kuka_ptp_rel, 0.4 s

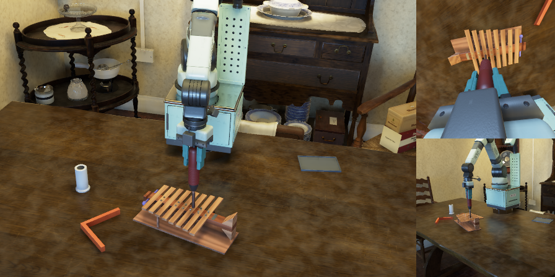R joints -20 30 -10 112 8 37 20, 440 63 226, 3 0 -100, -25 -97 -1, 32. Camera 1684 339 1072, -84 -16 -51, -21 98 4

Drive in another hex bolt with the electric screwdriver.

PTP_REL {A1 0.13, A2 0.16, A3 0.04, A4 -0.04, A5 0.03, A6 -0.12, A7 -0.11}
GRIP(0.0)
